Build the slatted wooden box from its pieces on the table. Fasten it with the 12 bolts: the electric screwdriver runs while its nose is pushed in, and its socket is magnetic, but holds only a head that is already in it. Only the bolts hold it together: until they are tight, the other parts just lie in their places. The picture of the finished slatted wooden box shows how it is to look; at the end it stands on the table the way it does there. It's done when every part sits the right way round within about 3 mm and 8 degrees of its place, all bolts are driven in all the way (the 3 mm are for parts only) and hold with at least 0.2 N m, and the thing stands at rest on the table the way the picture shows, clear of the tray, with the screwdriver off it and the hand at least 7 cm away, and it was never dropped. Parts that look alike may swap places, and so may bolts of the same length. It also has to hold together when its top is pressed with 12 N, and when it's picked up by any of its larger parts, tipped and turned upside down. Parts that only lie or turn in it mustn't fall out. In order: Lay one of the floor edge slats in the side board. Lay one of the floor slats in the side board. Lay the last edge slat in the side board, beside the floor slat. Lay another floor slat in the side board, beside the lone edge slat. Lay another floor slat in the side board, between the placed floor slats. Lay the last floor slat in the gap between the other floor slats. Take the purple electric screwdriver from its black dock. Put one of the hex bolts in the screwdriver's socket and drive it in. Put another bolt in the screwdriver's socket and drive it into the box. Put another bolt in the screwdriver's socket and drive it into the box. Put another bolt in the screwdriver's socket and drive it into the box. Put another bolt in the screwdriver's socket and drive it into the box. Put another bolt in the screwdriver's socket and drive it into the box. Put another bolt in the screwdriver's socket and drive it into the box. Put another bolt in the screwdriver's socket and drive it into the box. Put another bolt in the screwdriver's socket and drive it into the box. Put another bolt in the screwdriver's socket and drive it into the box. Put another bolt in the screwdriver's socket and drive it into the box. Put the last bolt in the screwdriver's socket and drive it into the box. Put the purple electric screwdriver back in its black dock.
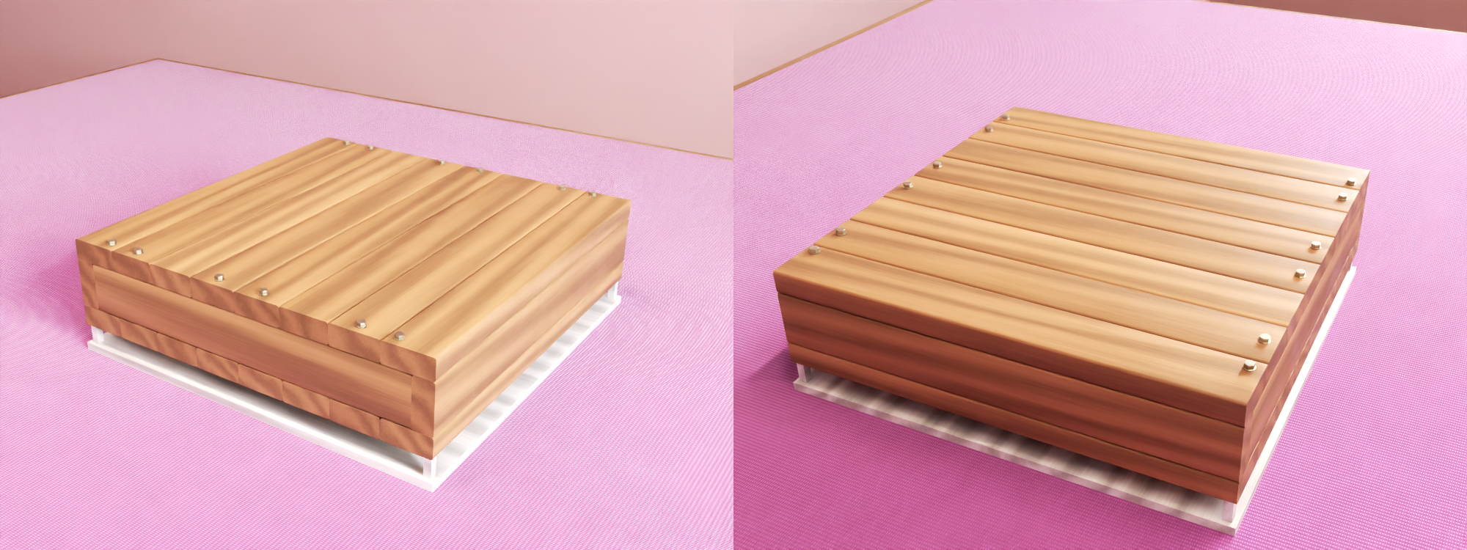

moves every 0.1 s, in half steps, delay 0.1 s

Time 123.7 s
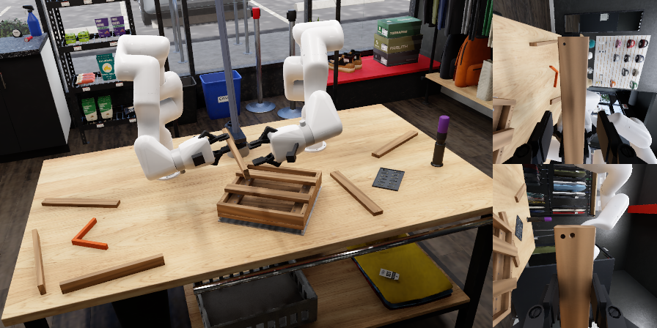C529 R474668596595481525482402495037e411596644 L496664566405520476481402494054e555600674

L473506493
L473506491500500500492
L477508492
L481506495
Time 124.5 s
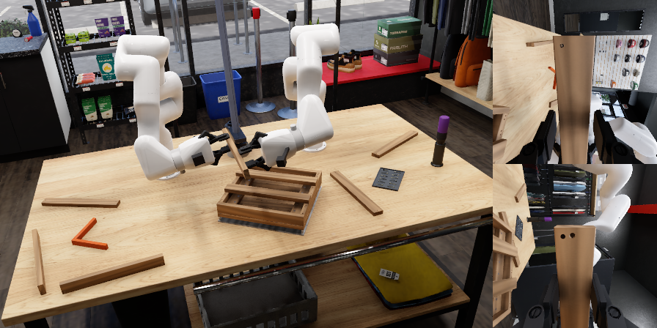C529 R474668596595481525482402495037e411596644 L488666563405520476481402494046e553602671

hold
L500500498500498500460
L500500498500498500460
L500500500500500500460
L500500502500500500460
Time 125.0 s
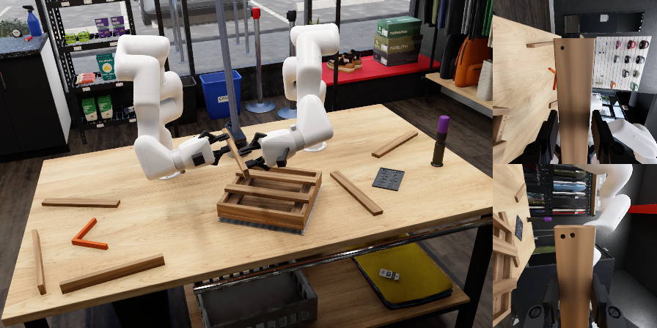C529 R474668596595481525482402495037e411596644 L488666563405520475481402494038e553602671

hold
hold
hold
hold
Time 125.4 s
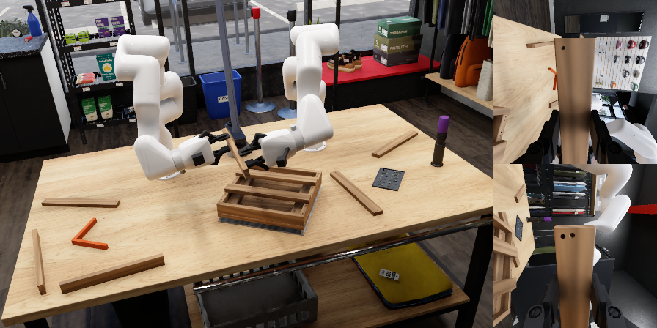C529 R474668596595481525482402495037e411596644 L489666563405520475481402494037e553602671

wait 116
R500500500500500500518
hold
hold
hold
L503498497500500500500
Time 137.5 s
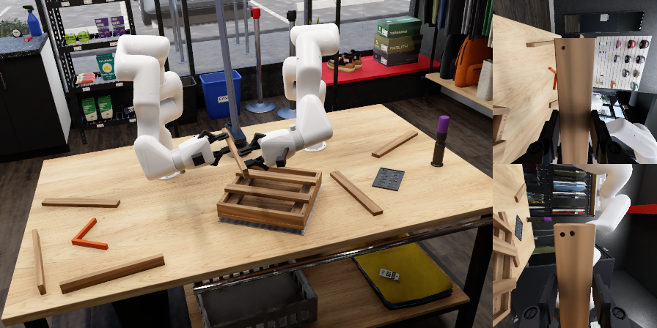C529 R474667596595481525482402495043e411596644 L488666563405520475481402494037e553602671

hold
R500500500
R490502498
R477504494 L500500500
